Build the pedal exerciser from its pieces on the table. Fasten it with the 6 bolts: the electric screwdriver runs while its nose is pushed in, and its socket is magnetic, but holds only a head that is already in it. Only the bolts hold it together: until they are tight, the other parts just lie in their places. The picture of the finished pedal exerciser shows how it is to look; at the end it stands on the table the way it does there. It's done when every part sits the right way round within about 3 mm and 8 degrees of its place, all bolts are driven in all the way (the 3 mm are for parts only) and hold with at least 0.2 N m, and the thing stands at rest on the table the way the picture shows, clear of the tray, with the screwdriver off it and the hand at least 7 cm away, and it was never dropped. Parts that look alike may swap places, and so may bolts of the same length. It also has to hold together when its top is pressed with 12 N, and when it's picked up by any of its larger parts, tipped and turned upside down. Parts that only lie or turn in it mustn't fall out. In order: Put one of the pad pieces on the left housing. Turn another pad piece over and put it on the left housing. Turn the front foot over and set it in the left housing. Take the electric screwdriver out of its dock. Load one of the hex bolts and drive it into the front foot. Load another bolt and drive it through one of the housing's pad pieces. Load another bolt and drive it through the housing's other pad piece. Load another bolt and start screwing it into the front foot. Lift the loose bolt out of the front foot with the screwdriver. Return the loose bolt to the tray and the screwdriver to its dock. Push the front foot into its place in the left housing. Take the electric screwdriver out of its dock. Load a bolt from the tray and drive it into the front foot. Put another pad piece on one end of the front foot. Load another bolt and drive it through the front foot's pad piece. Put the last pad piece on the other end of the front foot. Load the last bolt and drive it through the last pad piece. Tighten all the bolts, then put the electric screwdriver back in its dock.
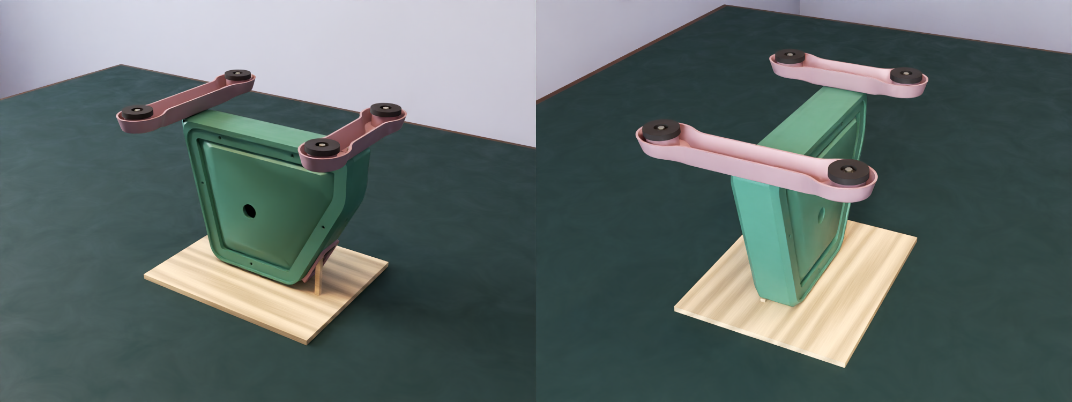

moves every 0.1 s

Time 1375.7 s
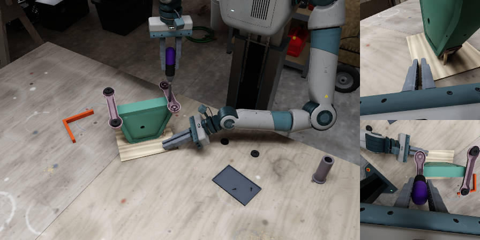C544 R494660482497600500401498484033e432600538 L486738463412546489488501599008e630707475

hold
hold
hold
hold
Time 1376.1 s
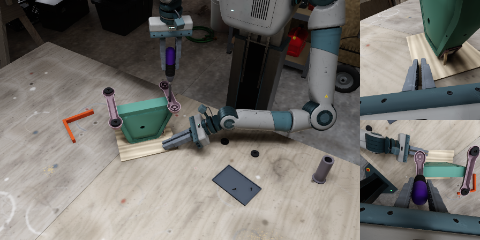C544 R494660482498600500401498484033e432600538 L486738463412546489488501599008e630707475

hold
hold
hold
hold
